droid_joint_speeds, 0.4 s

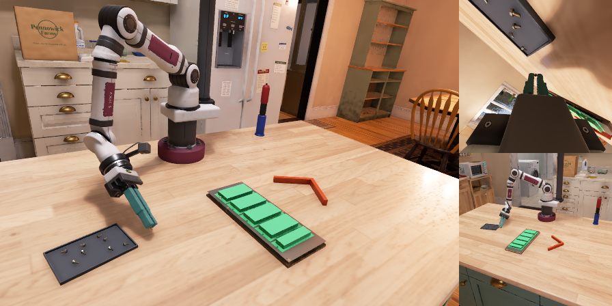R joints 62 57 113 81 67 -45, 369 -263 36, 85 18 -50, -47 70 -54, 6. Camera 863 -447 431, -73 56 -39, 58 81 9

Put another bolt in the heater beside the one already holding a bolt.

[-0.24, -0.24, -0.04, -0.51, -0.34, -0.94, 1.00]
